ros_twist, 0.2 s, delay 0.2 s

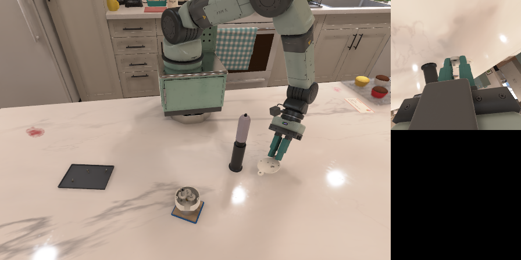R 389 221 67, 43 -42 -80, 85 48 21, 16. Camera 847 -150 596, -76 16 -63, 19 98 2

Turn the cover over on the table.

twist: {linear: {x: -0.007, y: 0.022, z: 0.015}, angular: {x: 0.09, y: -0.30, z: -0.67}}
gripper: {position: 0.006}
